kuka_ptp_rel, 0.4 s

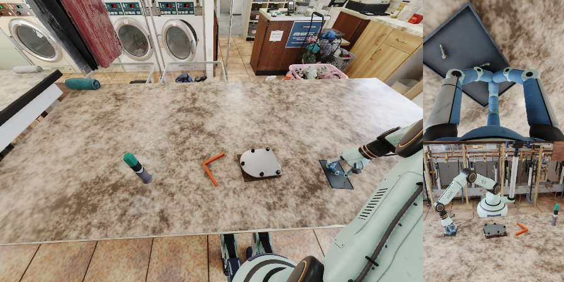R joints 52 45 78 24 64 -85, 357 -396 5, 5 30 -95, 94 31 15, 0, tips 0 -8 132, 6 3 131, -8 5 132. Torso joints 155. Base. Camera 57 207 639, 62 -3 -78, -4 -100 0

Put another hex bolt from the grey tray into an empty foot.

PTP_REL {A1 0.19, A2 -1.13, A3 -0.08, A4 -0.27, A5 1.16, A6 0.39}
GRIP(0.0)
